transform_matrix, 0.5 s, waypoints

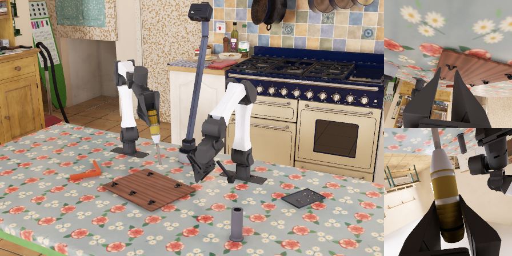R 332 35 1042, 55 76 -35, -79 61 7, 36. L 290 214 824, -13 -62 -77, 98 -19 -2, 24. Camera 1764 1012 1600, -83 -47 -32, -49 87 -1
right matrix: -0.270 -0.791 0.550 0.332 -0.239 0.608 0.757 0.035 -0.933 0.073 -0.353 1.042; gripper: 0.036
left matrix: 0.133 0.982 -0.131 0.290 0.760 -0.186 -0.622 0.214 -0.636 -0.017 -0.772 0.824; gripper: 0.024

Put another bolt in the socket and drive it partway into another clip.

right matrix: -0.270 -0.791 0.550 0.332 -0.239 0.608 0.757 0.035 -0.933 0.073 -0.353 1.038; gripper: 0.026
left matrix: -0.120 0.989 0.083 0.276 0.849 0.146 -0.508 0.321 -0.515 0.009 -0.857 0.814; gripper: 0.011
